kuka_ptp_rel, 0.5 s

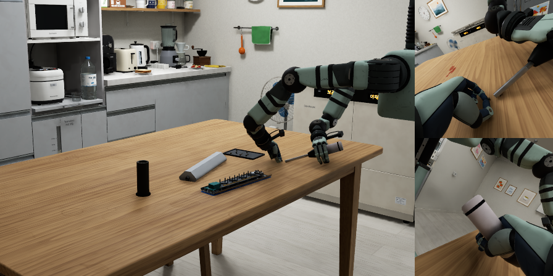R joints 87 6 20 77 -49 -44 -77, 338 32 785, -49 32 -81, -23 85 48, 0, tips 13 40 100, 18 43 103, 4 30 97, -10 37 99. L joints 89 5 -8 54 -61 -24 -25, 507 91 760, -40 -23 -89, -49 87 -1, 0, tips 15 -34 90, 16 -45 91, 6 -38 53, -9 -36 47. Torso joints 716. Base. Camera -581 1826 1326, 63 -74 -23, -76 -65 1

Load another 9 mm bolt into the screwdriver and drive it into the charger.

R: PTP_REL {A1 -0.03, A2 0.01, A3 0.02, A4 -0.05, A5 0.00, A6 -0.04, A7 0.03}
L: PTP_REL {A1 -0.99, A2 0.17, A3 0.53, A4 -1.39, A5 0.25, A6 -0.45, A7 0.22}
